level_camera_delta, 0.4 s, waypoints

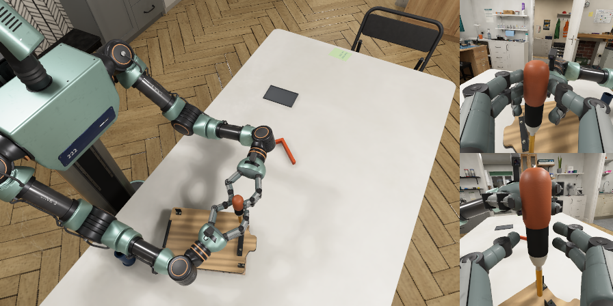R -22 869 372, 66 -5 75, 75 0 -66, 44, tips 0 -31 145, 12 30 147, -12 29 147. L -16 822 382, -37 2 -93, -93 0 37, 27, tips 0 22 144, 12 -23 146, -12 -23 146. Base. Camera 1088, -4 83 56, 100 5 0

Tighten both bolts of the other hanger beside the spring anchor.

R522504506500500500491t500504500i500494499m500495500 L522502508500500500485t500468484i500526489m500525491 B500500500
